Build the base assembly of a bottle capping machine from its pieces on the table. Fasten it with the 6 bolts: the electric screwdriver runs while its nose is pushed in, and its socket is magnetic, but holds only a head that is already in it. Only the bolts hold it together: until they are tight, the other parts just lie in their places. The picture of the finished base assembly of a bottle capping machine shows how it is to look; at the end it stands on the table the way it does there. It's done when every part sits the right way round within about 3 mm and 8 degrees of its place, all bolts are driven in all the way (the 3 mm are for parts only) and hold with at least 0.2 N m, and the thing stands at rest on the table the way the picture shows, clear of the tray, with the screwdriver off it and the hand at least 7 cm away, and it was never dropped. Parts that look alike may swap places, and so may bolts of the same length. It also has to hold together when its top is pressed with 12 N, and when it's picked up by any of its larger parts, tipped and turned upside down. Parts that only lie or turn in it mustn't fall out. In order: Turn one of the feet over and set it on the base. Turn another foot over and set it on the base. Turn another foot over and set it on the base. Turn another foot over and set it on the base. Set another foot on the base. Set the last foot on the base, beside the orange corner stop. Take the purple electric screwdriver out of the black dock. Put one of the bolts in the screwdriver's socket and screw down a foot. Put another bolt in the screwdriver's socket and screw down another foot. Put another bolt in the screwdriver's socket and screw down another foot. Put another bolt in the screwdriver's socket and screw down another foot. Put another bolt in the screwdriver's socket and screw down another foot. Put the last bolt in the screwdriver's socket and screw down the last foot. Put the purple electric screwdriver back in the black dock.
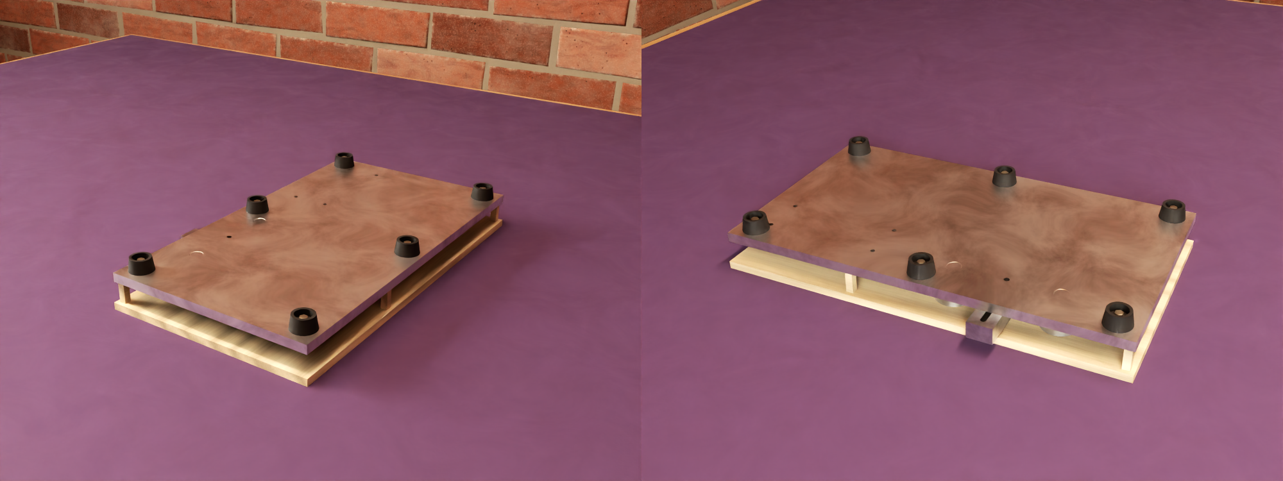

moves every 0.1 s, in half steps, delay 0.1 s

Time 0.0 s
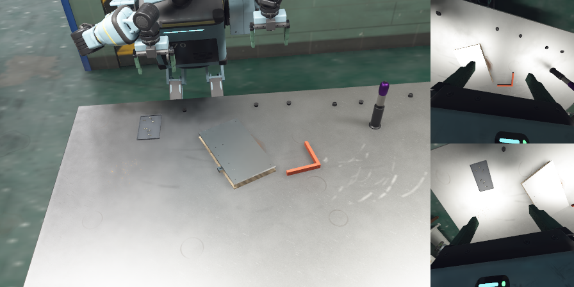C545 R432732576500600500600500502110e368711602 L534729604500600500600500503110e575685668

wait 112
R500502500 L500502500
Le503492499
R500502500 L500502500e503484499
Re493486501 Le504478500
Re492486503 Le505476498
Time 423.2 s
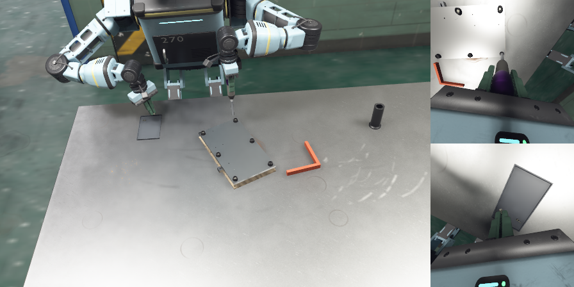C545 R413804602527596494427517434002e323753623 L495765590500600500480500598034e568724610

R522478437473470443500 L422474468
R518484440472474449500 L425478470e432470458
R514488447472478454500 L433480472e442456469
R514488451473482457500 L438480472499500502500
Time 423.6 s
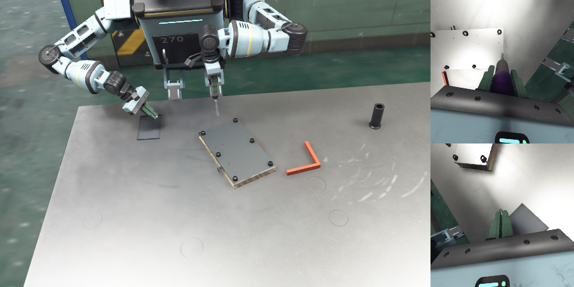C545 R418799589565575490454528416002e315749632 L479759584501600501480499598034e553719599

R514490451473486457500 L439482475
R514490451472488458500e516558517 L439482475
R513488450469488459500e531588527 L437480474e439480479
R513488450466488457500e549606532 L435482473
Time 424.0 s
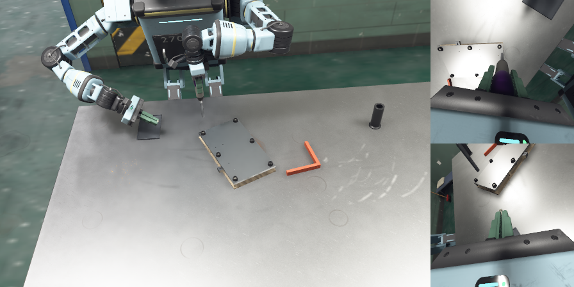C545 R421796578587548486473522406002e317755635 L465755578500600501480499598034e539714593

R513486450466492457500 L430478470
R518490457470496462500 L426480468
R527492467476496472500 L423478466
R536498478488498485500 L425478467
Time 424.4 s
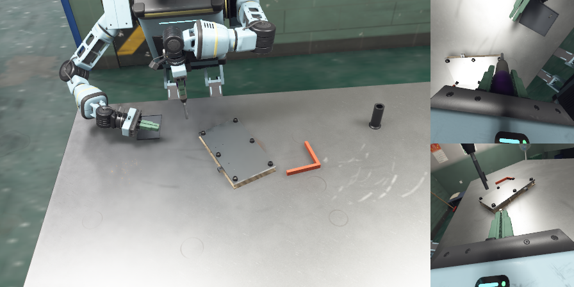C545 R424793568597519485483507402002e329776640 L452752572500600501480499598034e523710589

R536500487494500495500 L435482473
R528502494 L454486480
R519500499500500500500 L471490487
hold
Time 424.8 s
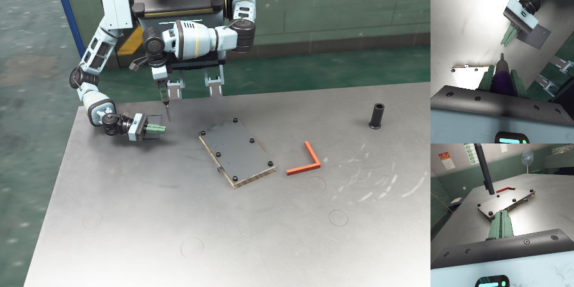C545 R431793564599507485485500401002e336781637 L435747565500600501480499598034e507707589

L499498497
R500500500
hold
hold
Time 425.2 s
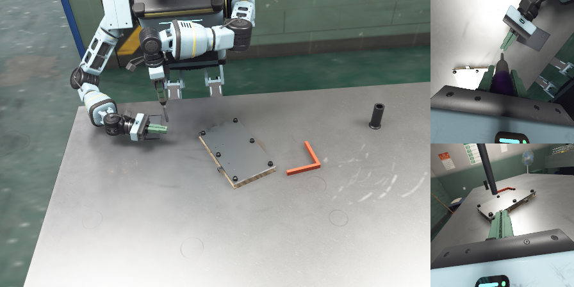C545 R432793564599507485485500401002e337781637 L434747564500600500480500598034e505707589

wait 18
L497506501
L493514501
L488520501
L486522497
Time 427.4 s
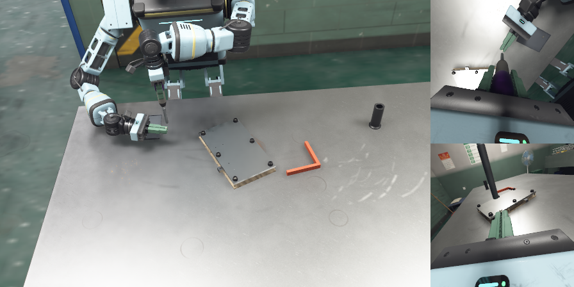C545 R432793564599507485485500401002e337781637 L433749564500600500480500598034e505708589

L490520497
L496516500
L500514500
L502512501
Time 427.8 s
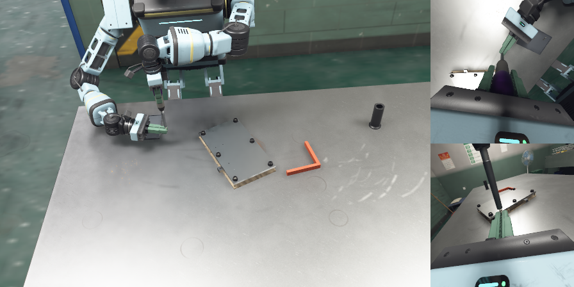C545 R432793564599507485485500401002e337781636 L431753564500600500480500598034e503710589

L502512501
L503516499
L501514498
hold
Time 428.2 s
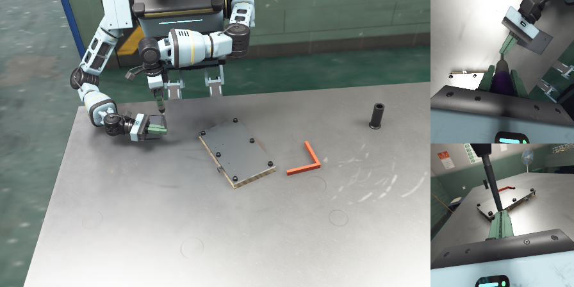C545 R432794564599508485485501401002e337781637 L431756564500600500480500598034e504712589

hold
hold
R502494501 L499506502
hold
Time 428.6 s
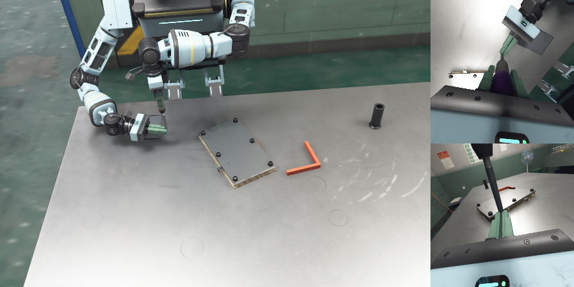C545 R432793564599508485485500401003e337781636 L431756564500600500480500598034e504712589

L499502502
L500498500
L500498500
hold
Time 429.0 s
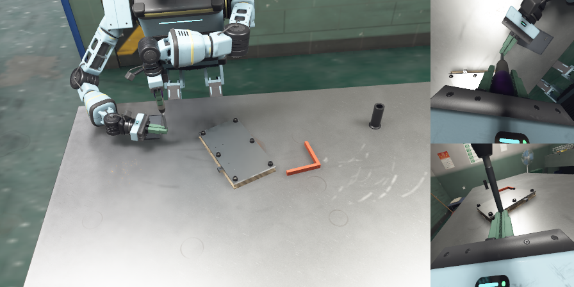C545 R432793564599508485485500401002e337781636 L431756564500600500480500598034e503711589

hold
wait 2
R500500500500500500512
L500500500
hold
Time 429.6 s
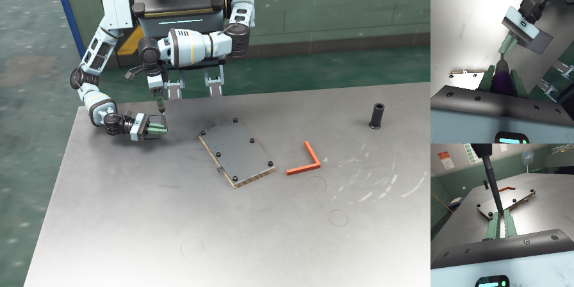C545 R433793564599508485485500401014e337781636 L431756564500600500480500598034e503711589

hold
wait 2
R500500500 L499492502
L499484502
L499478502
